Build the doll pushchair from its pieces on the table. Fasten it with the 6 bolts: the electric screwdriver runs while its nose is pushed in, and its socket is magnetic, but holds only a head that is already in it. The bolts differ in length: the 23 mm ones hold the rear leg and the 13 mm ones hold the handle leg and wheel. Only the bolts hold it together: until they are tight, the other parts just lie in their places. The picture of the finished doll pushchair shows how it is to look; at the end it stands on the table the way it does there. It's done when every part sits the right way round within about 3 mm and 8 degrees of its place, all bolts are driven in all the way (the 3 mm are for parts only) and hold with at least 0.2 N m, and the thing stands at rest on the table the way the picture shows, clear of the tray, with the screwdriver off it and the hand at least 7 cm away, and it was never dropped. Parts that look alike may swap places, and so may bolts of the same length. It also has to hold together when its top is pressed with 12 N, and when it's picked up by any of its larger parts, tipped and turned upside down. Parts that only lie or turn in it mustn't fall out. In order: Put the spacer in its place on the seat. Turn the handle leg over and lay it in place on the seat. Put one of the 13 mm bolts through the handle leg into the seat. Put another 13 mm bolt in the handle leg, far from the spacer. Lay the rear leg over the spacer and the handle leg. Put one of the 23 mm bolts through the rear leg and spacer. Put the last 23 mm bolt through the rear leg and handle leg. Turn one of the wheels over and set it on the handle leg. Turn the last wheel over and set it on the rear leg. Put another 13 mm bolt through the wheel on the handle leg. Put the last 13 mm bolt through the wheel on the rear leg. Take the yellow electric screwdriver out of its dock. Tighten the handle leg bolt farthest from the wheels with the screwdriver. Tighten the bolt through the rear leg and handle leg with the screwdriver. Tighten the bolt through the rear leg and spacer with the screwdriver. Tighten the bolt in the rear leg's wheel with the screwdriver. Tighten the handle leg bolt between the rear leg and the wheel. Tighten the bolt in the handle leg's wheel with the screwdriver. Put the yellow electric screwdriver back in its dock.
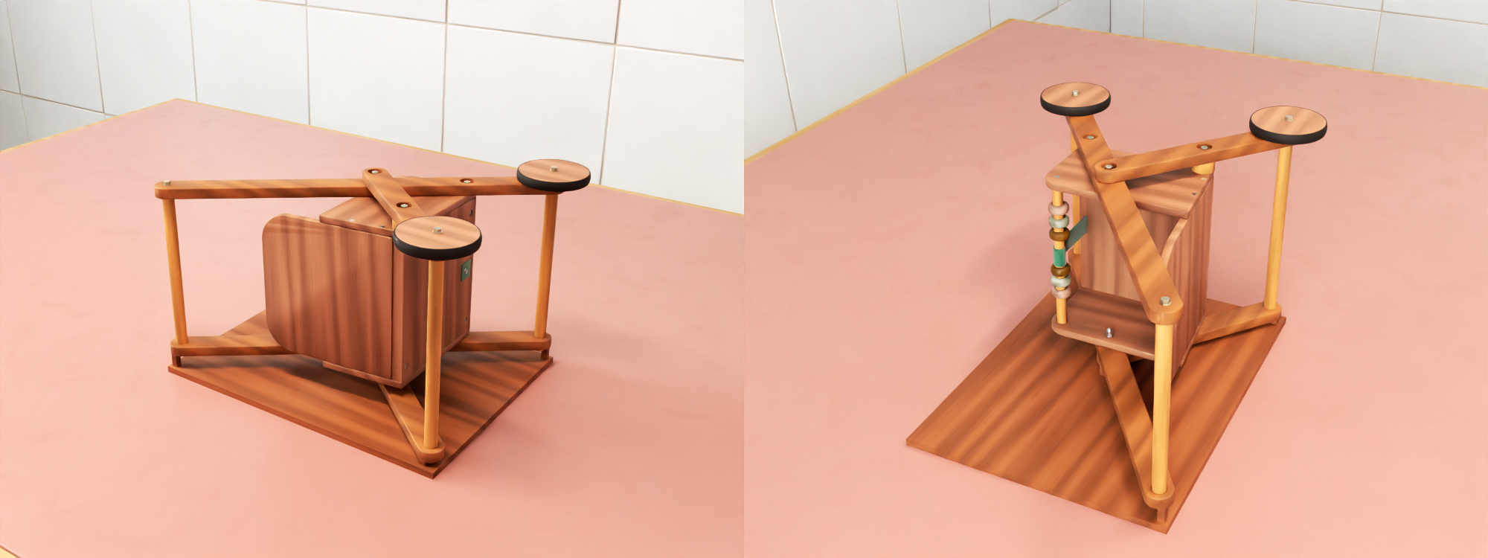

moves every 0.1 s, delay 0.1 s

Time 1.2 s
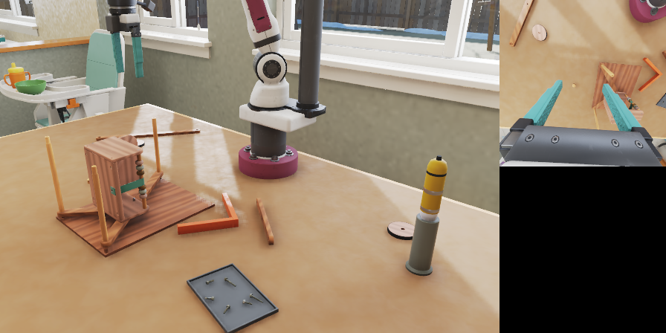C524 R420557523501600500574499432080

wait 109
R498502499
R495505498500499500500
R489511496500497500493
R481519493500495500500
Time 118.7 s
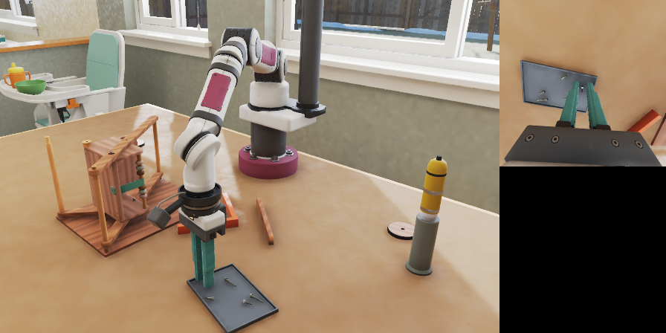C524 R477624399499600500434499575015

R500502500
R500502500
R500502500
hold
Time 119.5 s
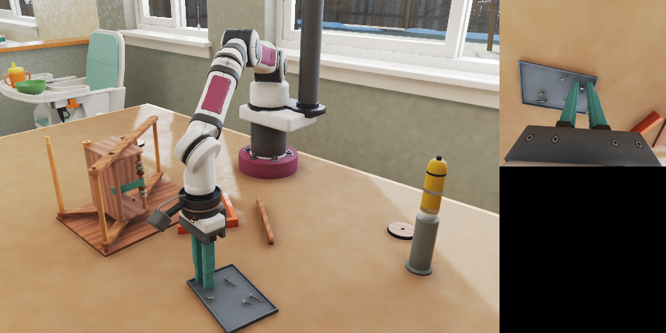C524 R477624399499600500434499575010

hold
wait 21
R500499500
R500497500
R499492501
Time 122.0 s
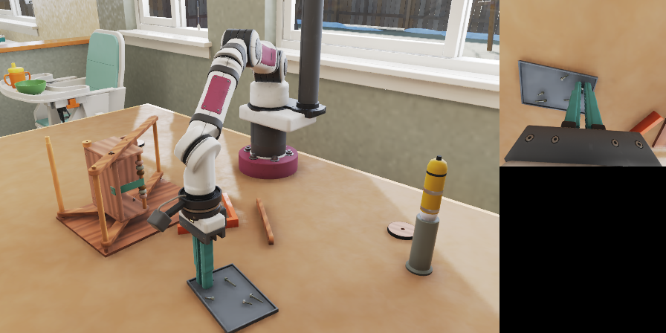C524 R477624399499600500434499575006

R497486505501501500500
R495481511503503501500
R491478520505506502500
R486476528507508503500
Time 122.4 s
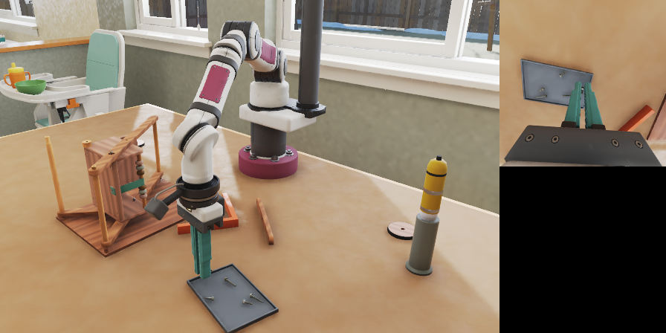C524 R475618402498600502436497577006

R484475536509510505500
R484474542511512506500
R484472546512513507500
R484471547512514507500
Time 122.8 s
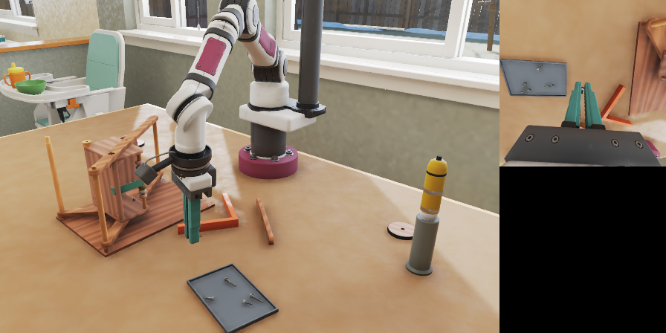C524 R467605420491598516452482586006

R483472546512514508500
R482474546512514508500
R482475547512514509500
R483474547512514510500
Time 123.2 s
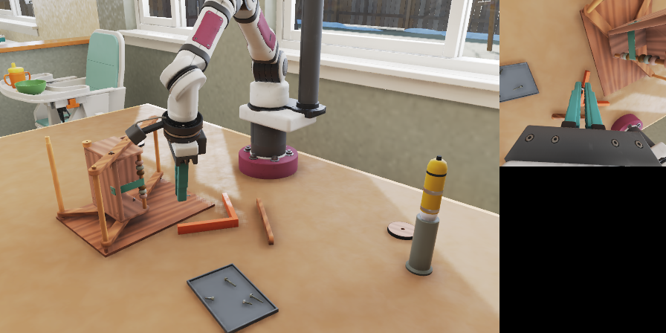C524 R461595437486594530470467590006

R484473546512515511500
R485472545512515512500
R485471546512516513500
R484471546512516515500
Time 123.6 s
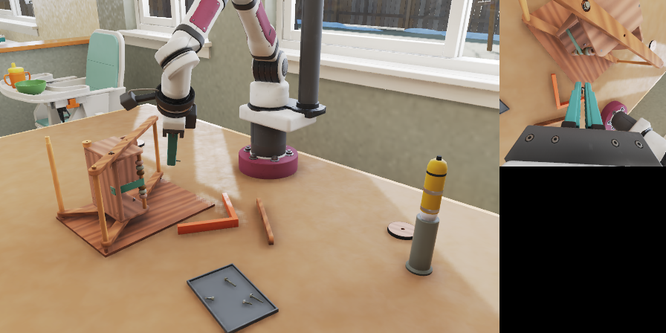C524 R454584456480586547496451587006

R482472545512517517500
R480474544513518519500
R479475545513519522500
R477477545514520526500
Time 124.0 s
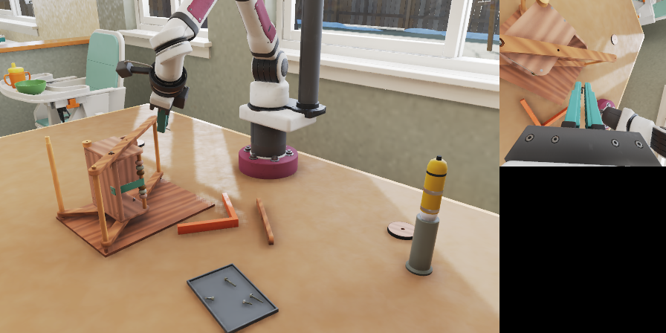C524 R446572475475571565531442575006

R475481543514521529500
R473487540514521533500
R471494535514519537500
R471500529513517538500
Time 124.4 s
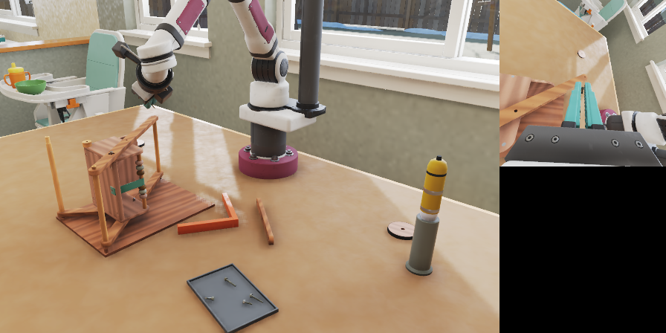C524 R435565493472546584574454550006

R473506521511513535500
R478509514509509530500
R485508509506505522500
R491505505504502514500
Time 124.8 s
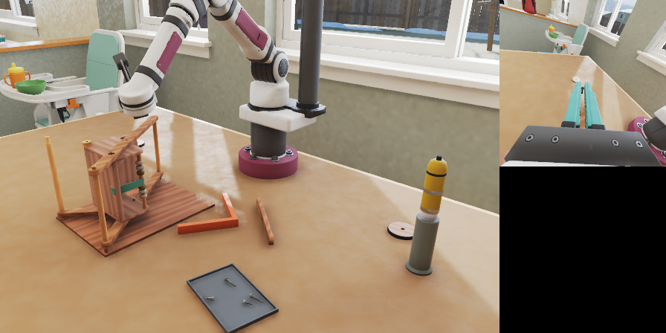C524 R425567501473520594595489530006

hold
hold
hold
hold
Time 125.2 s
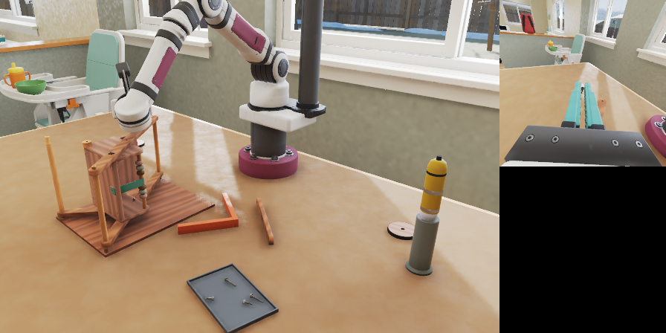C524 R424568502472515595596497529006

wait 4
R502501501
R504501503
R508501504
R512503505
R514504506
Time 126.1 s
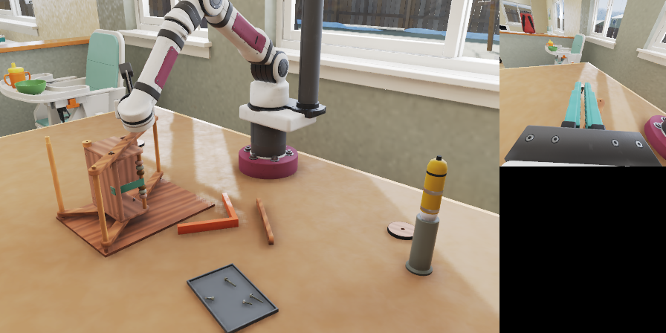C524 R427569503472515595596497529006

R513505507500501500500
R513505507
R514504507
R513504506
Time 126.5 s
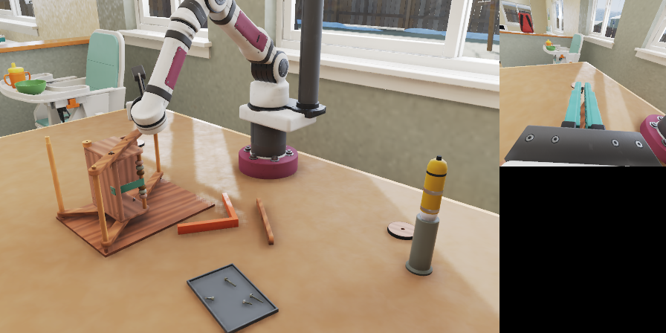C524 R433571507472515595596497529006

R511504505
R506504503
R503503501
R500503500
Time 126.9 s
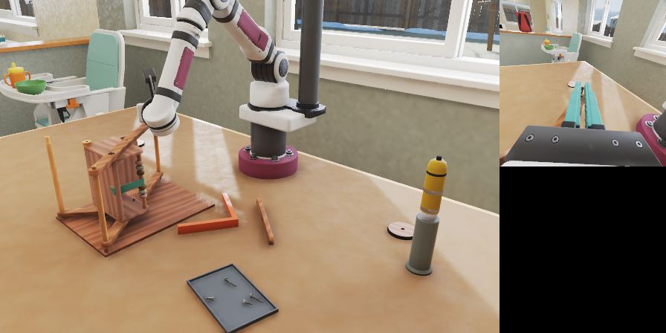C524 R436572508472515595596497529006

R500503500
R500502500
R500502500
R500502500
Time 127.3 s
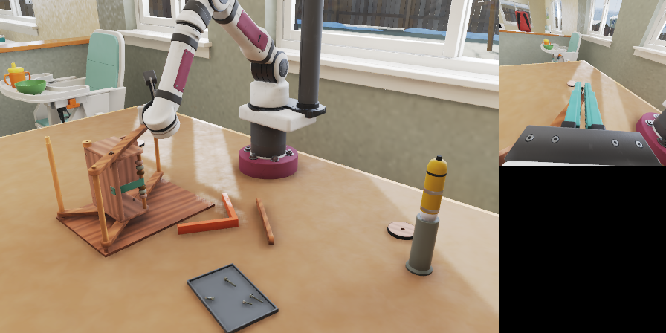C524 R436573508472515595596497528006

R500502500
R500502500
R500502500
R500502500
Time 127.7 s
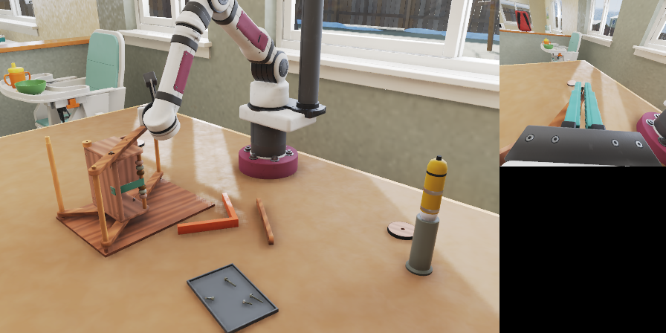C524 R436574508472515595596497528006

hold
R499502500499500500500
hold
hold
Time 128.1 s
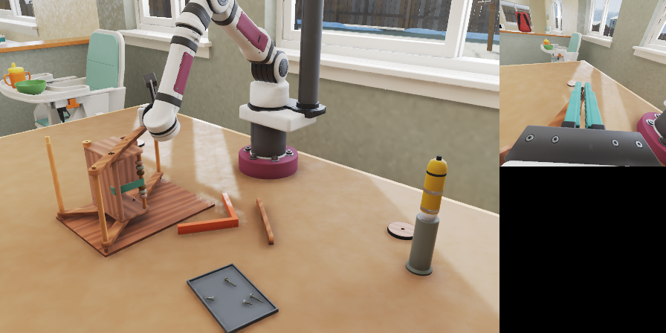C524 R436574508472515595596497528006

R500502500
hold
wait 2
R500500500
R500499501
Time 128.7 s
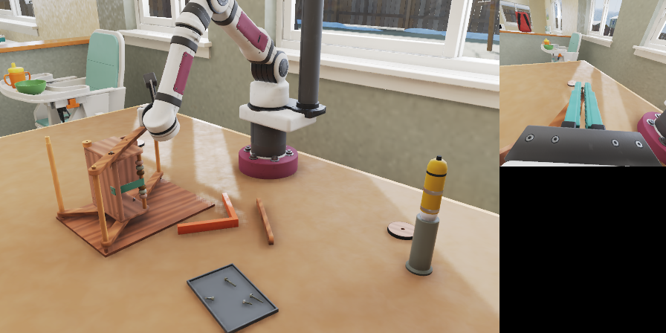C524 R436574508472515595596497528006

R500498501
R500498500
hold
hold
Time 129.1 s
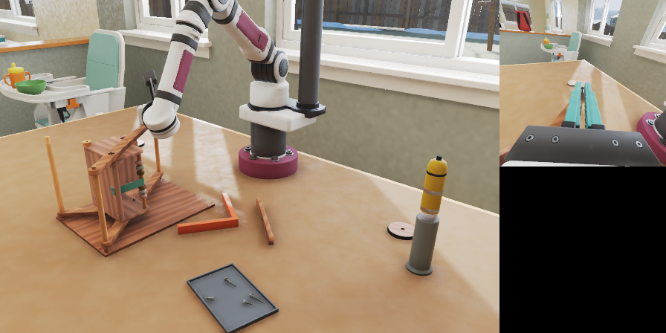C524 R436574508472516595596497528006

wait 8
R500499499
hold
hold
R500501500
hold
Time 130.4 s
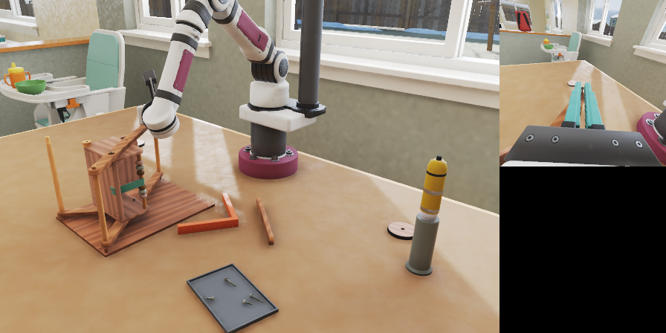C524 R436573508472516595596497528006

R500502499
hold
R500502500
hold
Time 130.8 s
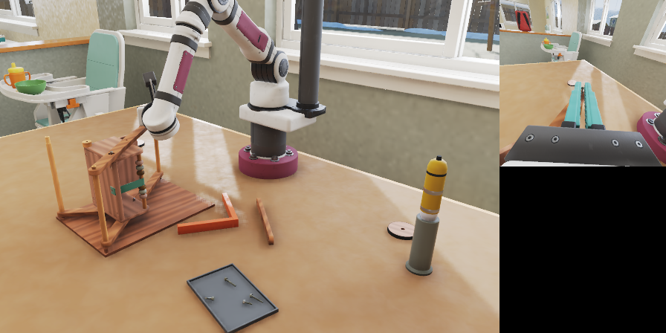C524 R436574508472516595596497528006

R500501501
R500502501
hold
hold
